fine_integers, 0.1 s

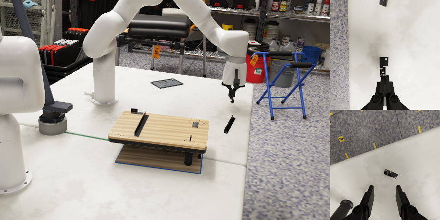R 194 -776 88, 0 0 -100, -95 32 0, 45. L 614 504 58, 0 -1 -100, -99 -17 0, 1. Camera 670 -1010 610, -22 89 -40, 96 26 5
19439,-77613,8771,18293,-25526,10,4501,61363,50375,5757,23991,-20201,39,71

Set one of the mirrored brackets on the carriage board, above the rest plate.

19412,-77599,8777,18299,-25510,-13,4499,61361,50376,6257,23991,-20201,41,0
